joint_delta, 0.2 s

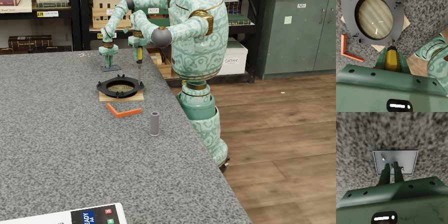R joints 94 39 -112 94 105 -76 147, 503 -215 25, 0 1 -100, -93 -36 0, 12. L joints 100 39 -88 126 128 -112 62, 387 131 196, -1 1 -100, -88 -47 1, 29. Torso joints 278. Base. Camera 816 2150 975, -25 -84 -47, -96 27 4

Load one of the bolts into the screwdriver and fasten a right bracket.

L502503499506500500504490
